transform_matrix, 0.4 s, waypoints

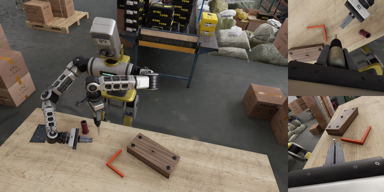R 460 0 133, -33 91 -27, 94 29 -18, 2. L 446 54 345, 0 0 -100, -70 -72 0, 36. Base. Camera 1074 384 1077, -75 -11 -65, -20 98 7
right matrix: 0.083 0.942 -0.326 0.460 0.311 0.287 0.906 0.000 0.947 -0.177 -0.268 0.133; gripper: 0.002
left matrix: 0.717 -0.697 -0.003 0.446 -0.697 -0.717 -0.003 0.054 -0.001 0.004 -1.000 0.345; gripper: 0.036
base: 0.000 0.000 0.000

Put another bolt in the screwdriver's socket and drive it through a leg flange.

right matrix: -0.071 0.941 -0.331 0.454 0.206 0.339 0.918 0.040 0.976 -0.003 -0.218 0.149; gripper: 0.000
left matrix: 0.717 -0.697 -0.003 0.446 -0.697 -0.717 -0.006 0.055 0.002 0.006 -1.000 0.345; gripper: 0.026
